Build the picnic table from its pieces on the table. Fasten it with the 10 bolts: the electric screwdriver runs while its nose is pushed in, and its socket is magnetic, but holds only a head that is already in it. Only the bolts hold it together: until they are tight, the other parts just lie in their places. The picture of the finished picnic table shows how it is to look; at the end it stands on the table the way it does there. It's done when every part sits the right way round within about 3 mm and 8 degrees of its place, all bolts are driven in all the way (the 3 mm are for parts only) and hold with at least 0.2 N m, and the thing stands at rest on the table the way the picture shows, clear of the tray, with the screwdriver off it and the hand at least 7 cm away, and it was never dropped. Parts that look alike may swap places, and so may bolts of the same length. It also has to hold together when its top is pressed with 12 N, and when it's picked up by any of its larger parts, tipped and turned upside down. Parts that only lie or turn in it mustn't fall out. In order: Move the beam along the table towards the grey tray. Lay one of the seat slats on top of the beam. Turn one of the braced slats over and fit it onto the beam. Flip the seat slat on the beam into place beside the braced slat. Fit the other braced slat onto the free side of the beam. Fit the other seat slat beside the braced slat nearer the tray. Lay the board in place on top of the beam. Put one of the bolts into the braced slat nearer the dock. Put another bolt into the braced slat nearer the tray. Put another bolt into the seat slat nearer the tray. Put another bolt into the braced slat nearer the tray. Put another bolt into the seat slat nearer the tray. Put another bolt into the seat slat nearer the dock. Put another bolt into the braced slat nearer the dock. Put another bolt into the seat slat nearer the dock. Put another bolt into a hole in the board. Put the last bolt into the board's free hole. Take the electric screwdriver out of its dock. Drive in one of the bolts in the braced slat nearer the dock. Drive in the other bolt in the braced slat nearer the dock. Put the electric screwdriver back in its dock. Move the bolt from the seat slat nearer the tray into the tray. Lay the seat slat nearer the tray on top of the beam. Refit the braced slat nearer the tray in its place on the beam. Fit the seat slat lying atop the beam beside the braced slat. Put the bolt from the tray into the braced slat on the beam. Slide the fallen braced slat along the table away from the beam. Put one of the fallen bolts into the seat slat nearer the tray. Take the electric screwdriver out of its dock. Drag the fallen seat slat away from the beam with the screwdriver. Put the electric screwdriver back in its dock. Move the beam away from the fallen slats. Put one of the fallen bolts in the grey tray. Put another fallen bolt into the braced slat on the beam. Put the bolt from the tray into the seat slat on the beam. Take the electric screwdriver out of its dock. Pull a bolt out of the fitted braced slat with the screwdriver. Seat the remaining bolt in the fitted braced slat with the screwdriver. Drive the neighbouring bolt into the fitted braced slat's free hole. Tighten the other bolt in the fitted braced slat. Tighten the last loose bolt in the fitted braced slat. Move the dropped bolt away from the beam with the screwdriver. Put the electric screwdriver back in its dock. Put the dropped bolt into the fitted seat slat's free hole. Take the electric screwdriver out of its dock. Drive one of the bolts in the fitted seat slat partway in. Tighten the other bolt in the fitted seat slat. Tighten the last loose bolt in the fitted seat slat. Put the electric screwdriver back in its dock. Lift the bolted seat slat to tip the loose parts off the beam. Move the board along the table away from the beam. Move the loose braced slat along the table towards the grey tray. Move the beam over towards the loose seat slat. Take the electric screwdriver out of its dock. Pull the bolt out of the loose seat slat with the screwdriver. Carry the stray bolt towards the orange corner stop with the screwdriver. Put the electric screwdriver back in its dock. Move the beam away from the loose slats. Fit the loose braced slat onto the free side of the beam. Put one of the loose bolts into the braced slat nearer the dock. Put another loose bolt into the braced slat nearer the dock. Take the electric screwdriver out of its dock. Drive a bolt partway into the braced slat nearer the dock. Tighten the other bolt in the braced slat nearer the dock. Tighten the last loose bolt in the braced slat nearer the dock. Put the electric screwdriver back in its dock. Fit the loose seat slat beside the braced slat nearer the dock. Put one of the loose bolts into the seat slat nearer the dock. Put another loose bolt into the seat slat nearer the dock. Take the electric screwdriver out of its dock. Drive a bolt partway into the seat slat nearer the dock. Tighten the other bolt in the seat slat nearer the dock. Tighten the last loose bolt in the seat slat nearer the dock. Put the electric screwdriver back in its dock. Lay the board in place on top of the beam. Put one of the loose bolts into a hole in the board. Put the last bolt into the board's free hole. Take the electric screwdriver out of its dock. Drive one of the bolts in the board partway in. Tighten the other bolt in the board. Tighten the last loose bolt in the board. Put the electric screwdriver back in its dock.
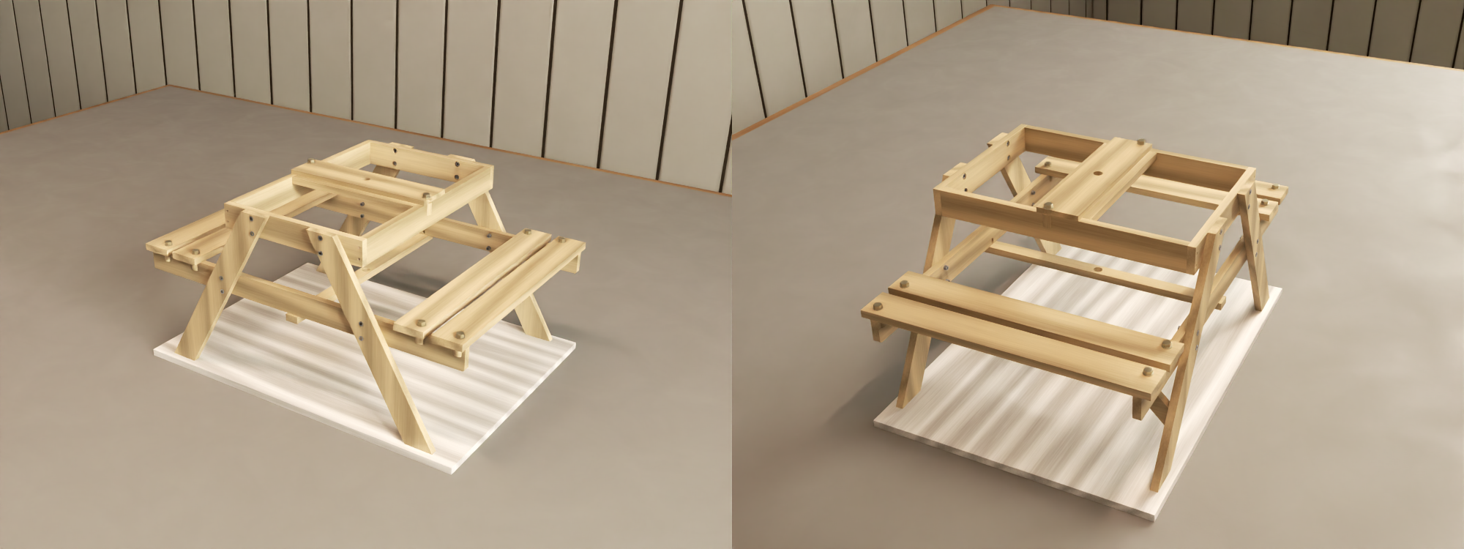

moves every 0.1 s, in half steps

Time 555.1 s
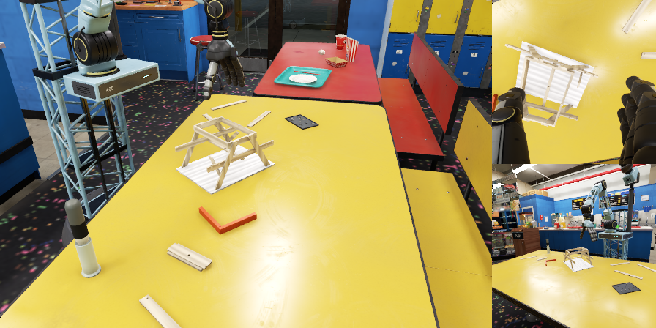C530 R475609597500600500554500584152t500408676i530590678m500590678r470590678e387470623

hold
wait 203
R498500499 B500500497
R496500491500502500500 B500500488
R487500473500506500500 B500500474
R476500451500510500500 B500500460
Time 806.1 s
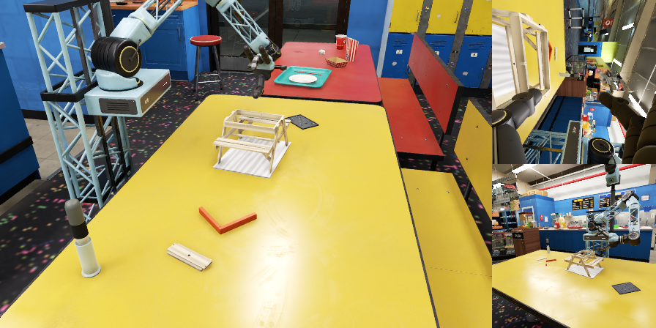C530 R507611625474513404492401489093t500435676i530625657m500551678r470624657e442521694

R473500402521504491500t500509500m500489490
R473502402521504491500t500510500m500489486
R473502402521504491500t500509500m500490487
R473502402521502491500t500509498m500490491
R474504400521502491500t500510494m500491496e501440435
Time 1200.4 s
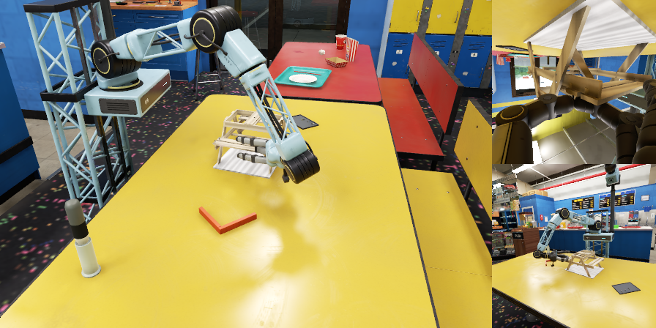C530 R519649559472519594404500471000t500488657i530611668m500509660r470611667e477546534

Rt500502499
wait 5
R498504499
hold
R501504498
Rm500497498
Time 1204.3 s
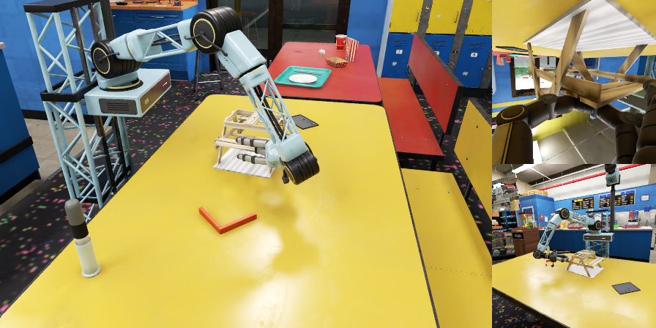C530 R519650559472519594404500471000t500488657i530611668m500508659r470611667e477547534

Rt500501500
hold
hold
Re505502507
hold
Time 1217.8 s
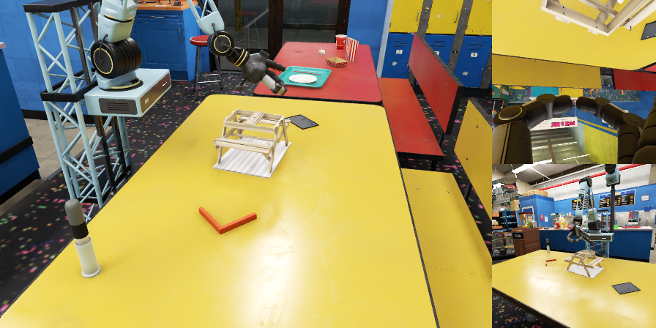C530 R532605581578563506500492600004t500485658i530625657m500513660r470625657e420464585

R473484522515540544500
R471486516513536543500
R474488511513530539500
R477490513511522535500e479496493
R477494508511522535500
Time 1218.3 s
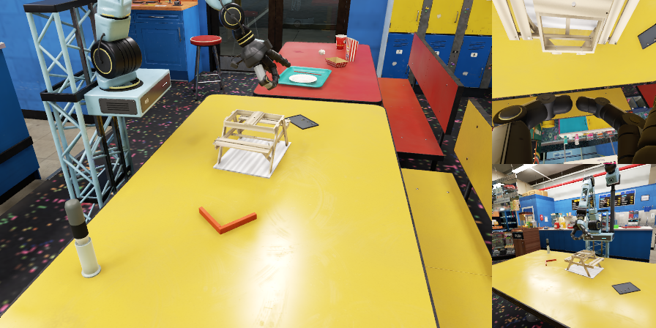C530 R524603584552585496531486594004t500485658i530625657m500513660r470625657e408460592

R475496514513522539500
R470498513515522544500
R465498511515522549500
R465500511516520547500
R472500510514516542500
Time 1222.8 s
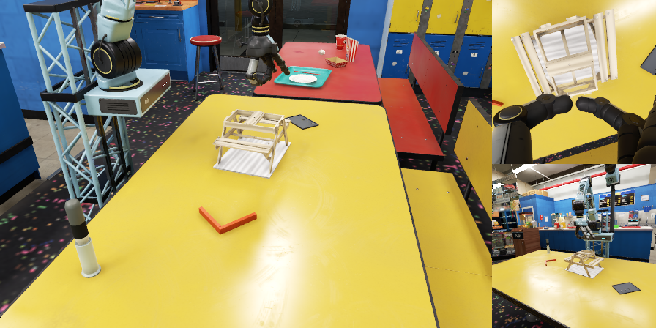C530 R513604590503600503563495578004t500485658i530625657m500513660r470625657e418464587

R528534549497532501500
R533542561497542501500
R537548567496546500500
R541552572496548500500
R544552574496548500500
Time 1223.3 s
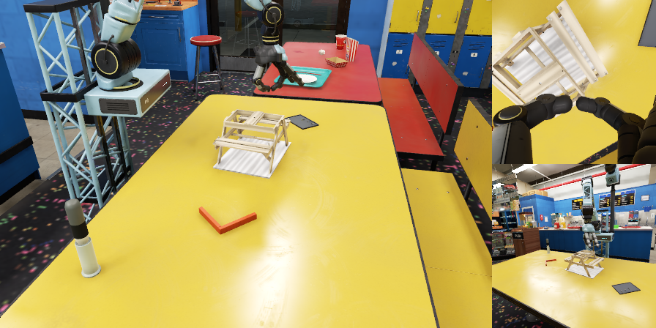C530 R522615606502600499587498550004t500485658i530625657m500513660r470625657e434470593

R545552572496548500500
R543552573496548500500
R543550573496548500500
R541550572496550500500
R542550570496550498500
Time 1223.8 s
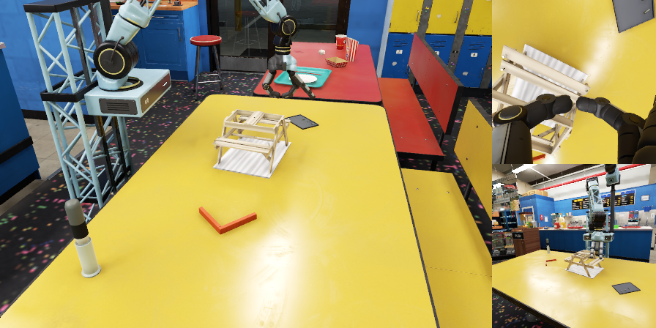C530 R535631627499600493600501500004t500485658i530625657m500513660r470625657e453481607

R542550570495548497500
R541550572496548500500
R541550572496548500500
R541550572496548500500
R540548574496548498500
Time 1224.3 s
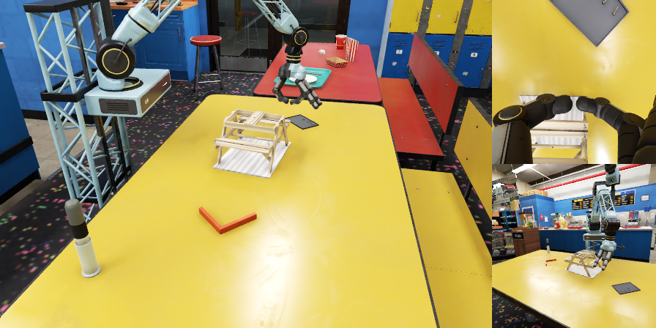C530 R545643644495599490592501460004t500485658i530625657m500513660r470625657e468496626

R543548573496548498500
R544548571496548500500e541570558
R542550570496548500500
R543552568496548500500
R542552570496548498500
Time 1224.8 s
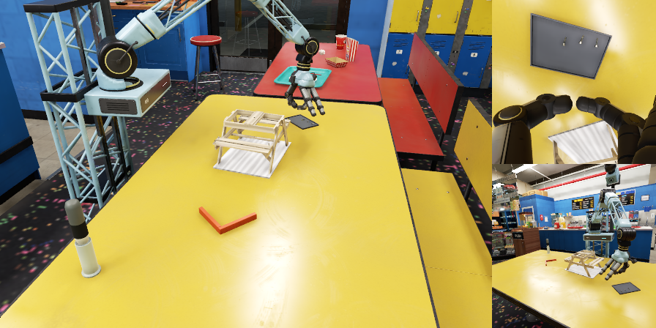C530 R557658666488599489560498420004t500485658i530625657m500513660r470625657e479515642

R542552566496546498500
R533548556498538499500
R525544543498528499500
R514532528498518499500
R509520514501508498500
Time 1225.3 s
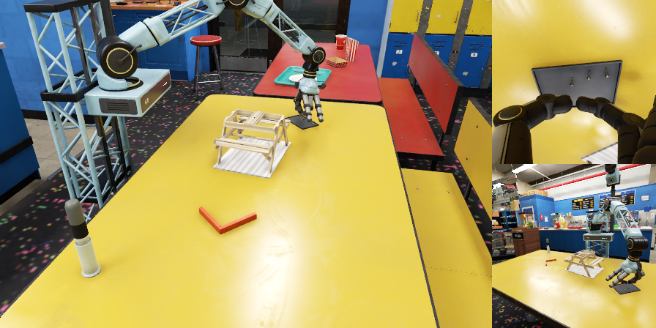C530 R564669678485598490535496406004t500485658i530625657m500513660r470625657e485535653

R505508503
R501502498501500498500
hold
hold
hold
hold
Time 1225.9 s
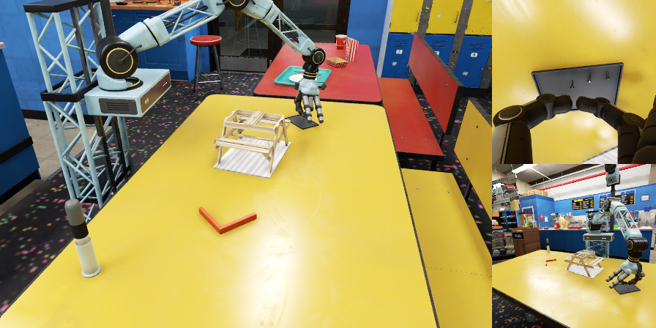C530 R565670678486599491535496406004t500485658i530625657m500513660r470625657e485535653

hold
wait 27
R502502501
R503512504
R504522505
R503528504
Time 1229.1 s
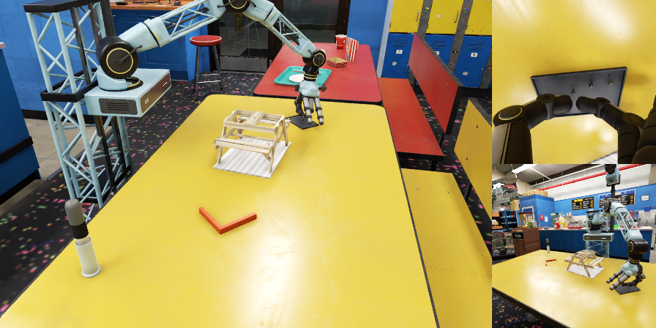C530 R566673679486599491535496406004t500485658i530625657m500513660r470625657e486538654

R504526502
R502518501
R501512498
hold
hold
hold
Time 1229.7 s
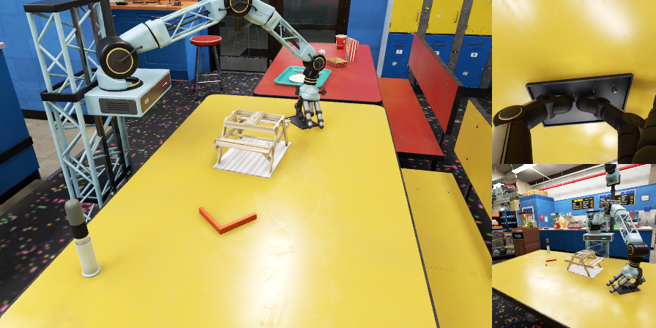C530 R566677679486599491535496406004t500485658i530625657m500513660r470625657e487541654

hold
R500500500
hold
hold
hold
hold
hold
R498500499
R497500501
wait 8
Rt500502500m500497500
Rt500505500m500495500
Rm500495500
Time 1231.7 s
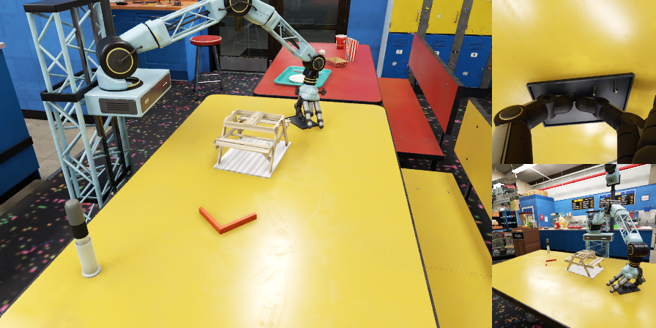C530 R566677679486599491535496406002t500486658i530625657m500512660r470625657e487541654

Rt500504500m500496500
Rt500499499i500499501m500499499r500499501
Rt500499499i500498502r500498502
R498500499
R500496500i500498502r500498502
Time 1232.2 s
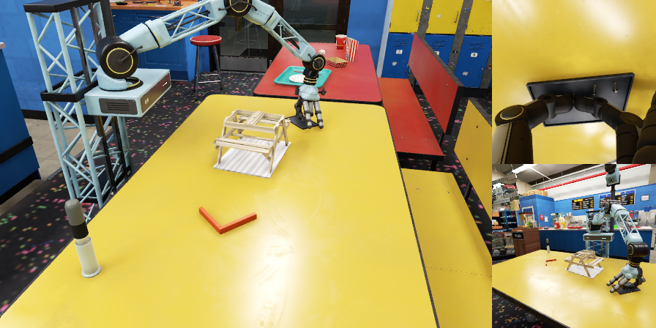C530 R566677679486599491535496406000t500487658i530623658m500510660r470623658e487541654

R500490500
R500482500i500499501
R498478499
R498478499
R500482500
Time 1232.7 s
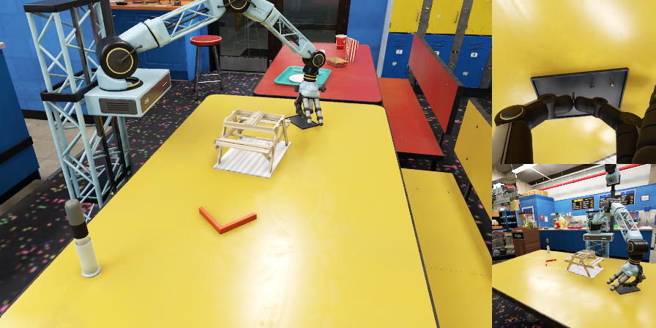C530 R565673679486599491535496406000t500487658i530622660m500510660r470622659e486538654

hold
Rt500501499
hold
hold
hold
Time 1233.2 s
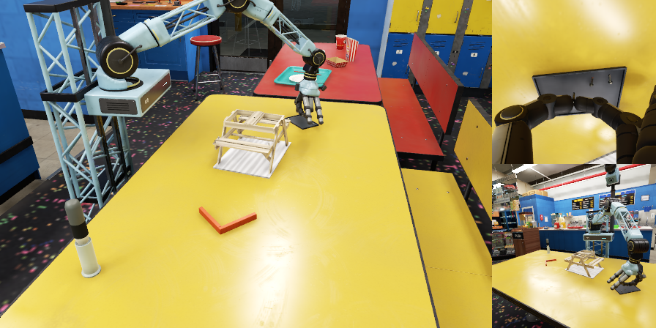C530 R566672679486599491535496406000t500487658i530622660m500510660r470622659e485537654

hold
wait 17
Rm500499500
R500492496502502501500t500502499i500498501m500498499r500498502
R498482490501504503500i500497502r500497503
R493464478502510505500i500497503r500496503
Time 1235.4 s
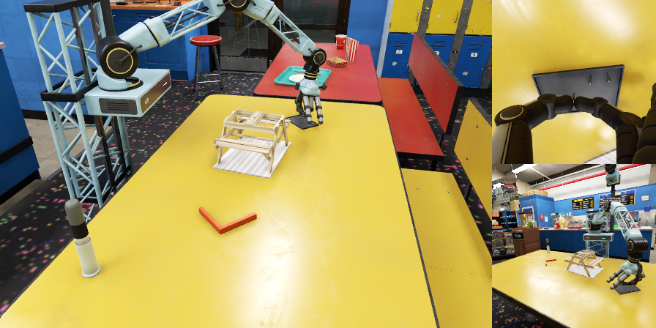C530 R566671679486599491534497406000t500487658i530620661m500510660r470621660e485536653

R489450465502516508500i500493505r500497503
R485436447504522514500i500493505
R479430434507528517500i500495503r500501499
R476430430506532519500i500497502
R474432429506532519500r500498501
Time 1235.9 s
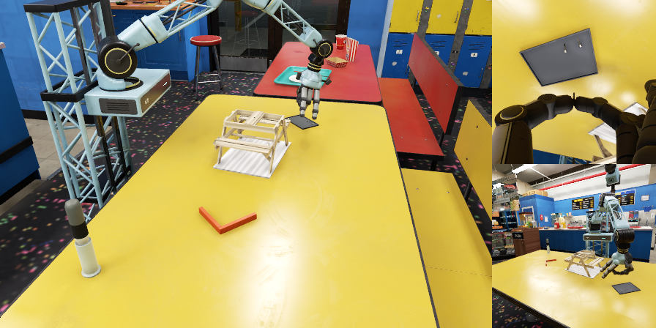C530 R561653664473596500512503401000t500487658i530612666m500510660r470617664e484524641

R473436431508532520500i500498501r500497502
R472434429509534521500r500496502
R473434424509534521500r500496503
R473436420509532521500
R470440416511534522500
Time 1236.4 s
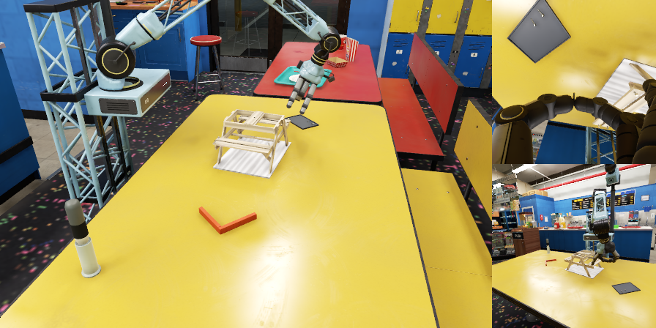C530 R553636645460590518480510403000t500487658i530610667m500510660r470612667e482513624

R468444415513534523500
R468452412513536523500
R470458411513536523500
R468464408515536524500
R464470406517536523500
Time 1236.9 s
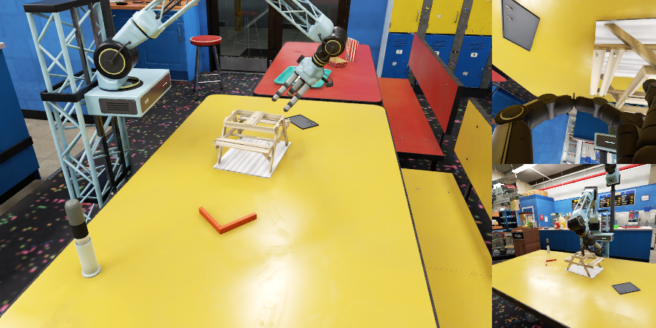C530 R544623622454578542447513416000t500487658i530610667m500510660r470611668e479506605

R463482403517538523500
R462492402519538524500
R464500401520536522500
R464508401521536520500
R463518403521534520500
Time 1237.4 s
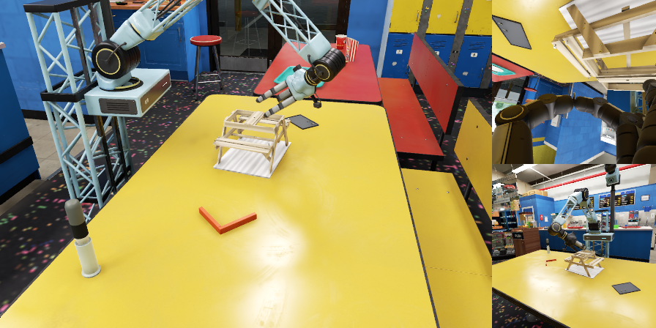C530 R534621597460560570419512443000t500487658i530610667m500510660r470611668e478507583

R461526407522532519500
R461532411521532516500
R462536414521532516500
R461542416522530514500
R460550417522528514500
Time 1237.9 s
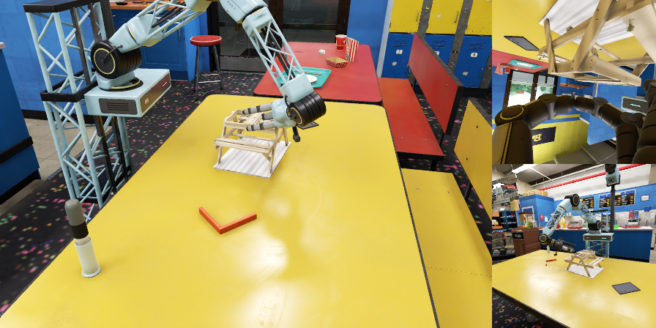C530 R525629573476539589404507472000t500487658i530610667m500510660r470611668e478518559

R460552417521526511500
R464552419521526511500
R472548430519522508500
R477546445515518506500e481556426
R487538466509512505500e472542433
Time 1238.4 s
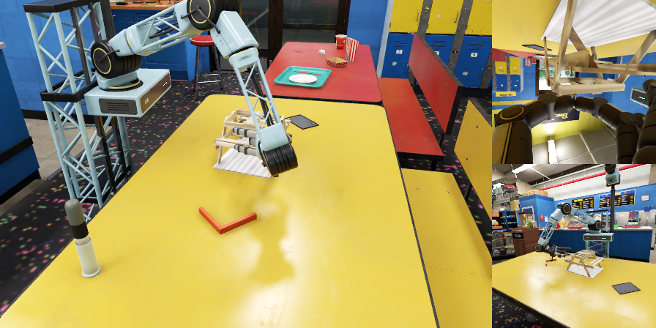C530 R517642554494520598400501494000t500487658i530610667m500510660r470611668e475535537

R490532481505506503500
R497522494502504501500
R500514500
hold
hold
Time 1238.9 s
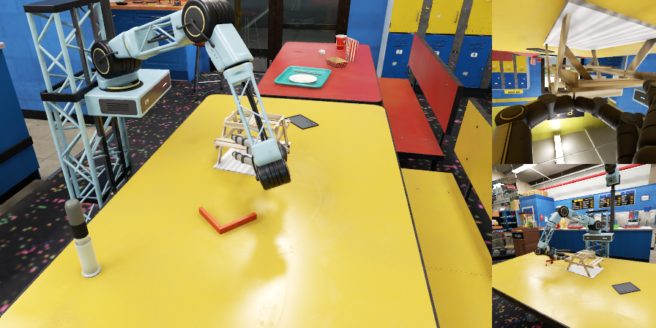C530 R515647551497518598400500497000t500487658i530610667m500510660r470611668e472540531

hold
hold
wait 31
R502502501
R505506503
R504506502
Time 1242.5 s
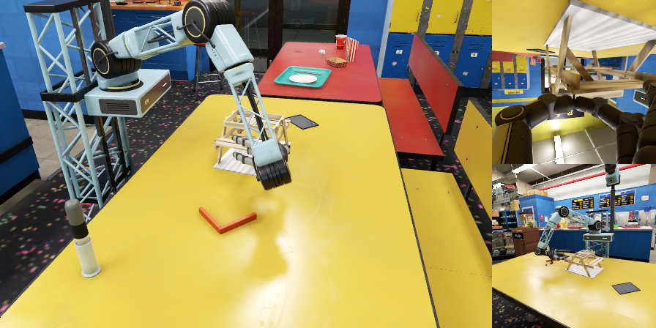C530 R516648552497518598400500497000t500487658i530610667m500510660r470611668e473540532

R501504503
hold
R500502500
hold
hold
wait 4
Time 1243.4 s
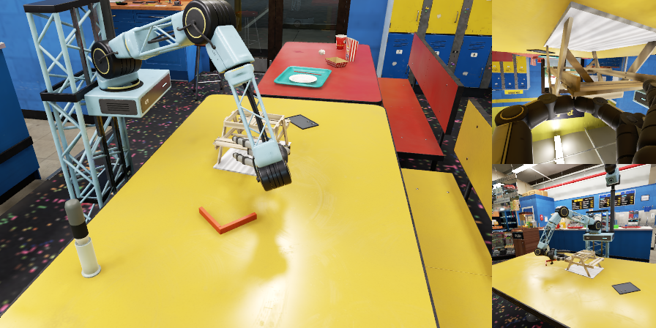C530 R516649552497518598400500497000t500487658i530610667m500510660r470611668e473541531

Rm500497498
R499502502
R497504501m500497499
hold
hold
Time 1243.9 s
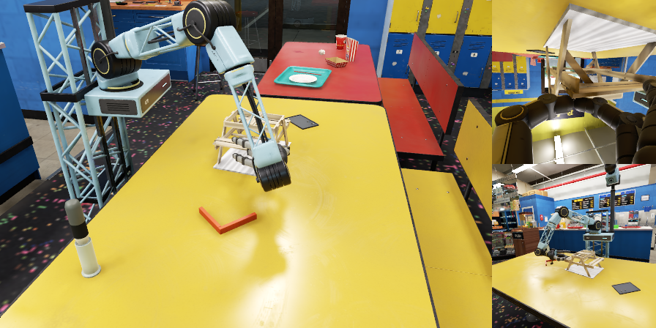C530 R516649552497518598400500497000t500487658i530610667m500510660r470611668e473541531

hold
hold
hold
hold
Rt500501500i500501500m500499499r500501499
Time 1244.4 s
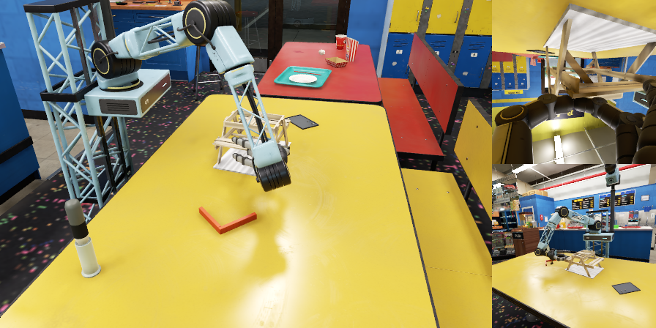C530 R516649552497518598400500497000t500487657i530610667m500509660r470611668e473541531

Rt500501500m500500499
Rt500499500m500501500
Rm500501500
Rt500498500i500501499m500502500r500501500
Ri500507495m500503500r500507495
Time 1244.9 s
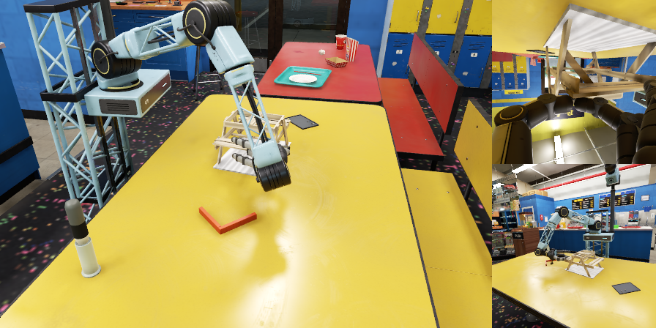C530 R516649552497518598400500497000t500487658i530611667m500510660r470613667e473541531

Ri500510493r500509493
Rt500499500i500510492r500506495
Ri500506495r500509492
Ri500504497
Rr500505496
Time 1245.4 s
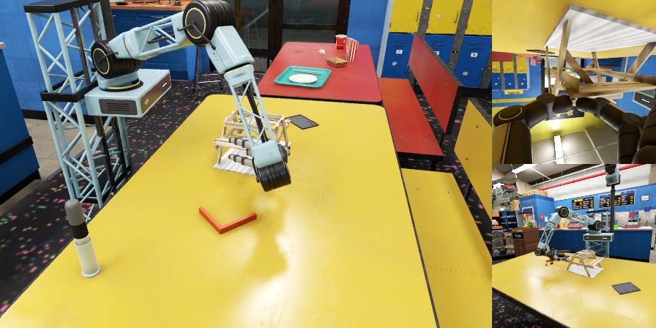C530 R516649552497518598400500497004t500485658i530624658m500513660r470621661e473541531

Ri500501499r500505496
hold
Ri500502498
Ri500503497
hold
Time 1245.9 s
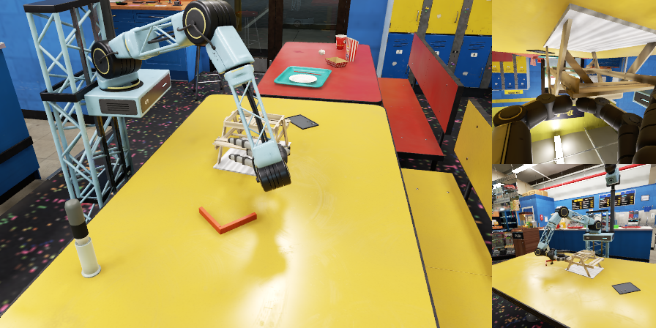C530 R516649552497518598400500497004t500485658i530622659m500513660r470623658e473541531

hold
hold
hold
hold
hold
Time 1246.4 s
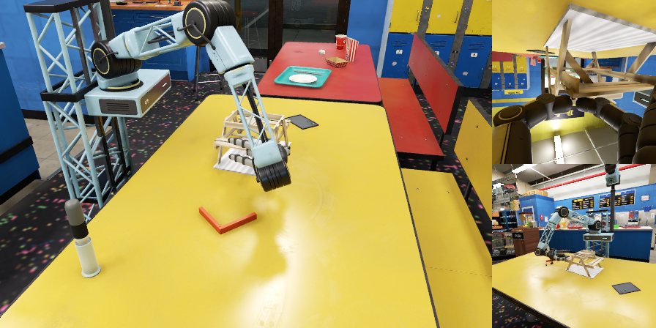C530 R516649552497518598400500497004t500485658i530622659m500513660r470623658e473541531

hold
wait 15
R500494500
R501486498
R503482495
R502478492500498500500t500498500m500502500
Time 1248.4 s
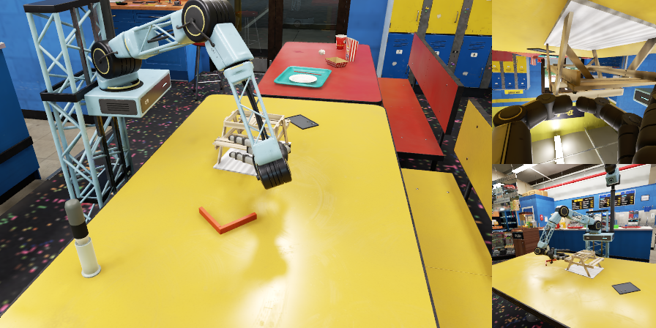C530 R516647551497518598400500497004t500485658i530622659m500513660r470623658e472539532

R505464498497494496500t500494500m500505500
R510448507495492493500t500493500m500506500
R515434526490486490500
R523428542487480486500
R530426555484474483500
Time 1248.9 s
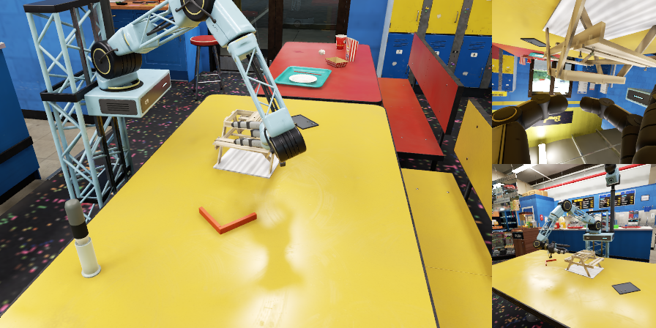C530 R520631557487527595402509484017t500479657i530622659m500519660r470623658e471527539

R532430563482470479500m500501500
R536440573481468476500
R537452583482464474500
R540468590481460472500
R544480596480456469500
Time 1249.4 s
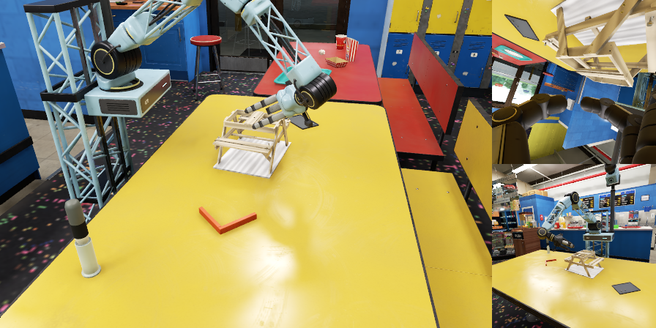C530 R529619576469546583414524454018t500478657i530622659m500520660r470623658e473511560

R543488598481454467500
R543494598481452467500
R545500599482450466500
R546504600485450465500
R543508598488450467500
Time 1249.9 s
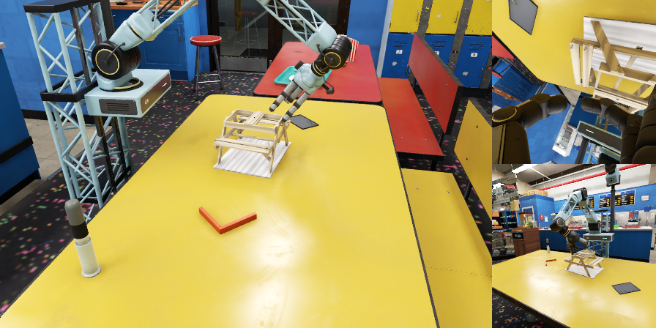C530 R541619604454572553459536416018t500478658i530622659m500520660r470623658e477506582

R540514594488450467500
R539518596490450468500
R537520597491448466500
R537524592493448467500
R535526591493448467500
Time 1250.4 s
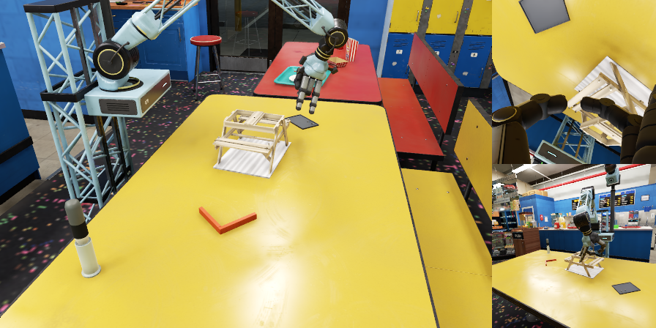C530 R552625629460588525515533407018t500478658i530622659m500520660r470623658e479506602

R534534589494448469500
R533538586494448469500
R532544585495448470500e504508552
R530546584497448471500
R531556578497450471500
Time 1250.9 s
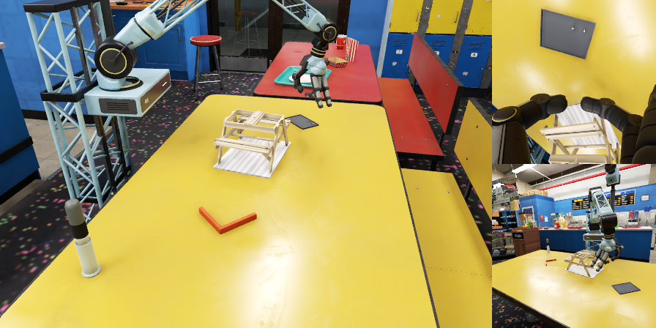C530 R562636652478597505566519427018t500478658i530622659m500520660r470623658e481510617

R529566572498454474500
R527572564499458477500
R524580553498462478500
R523584551500466479500
R521584550499468481500
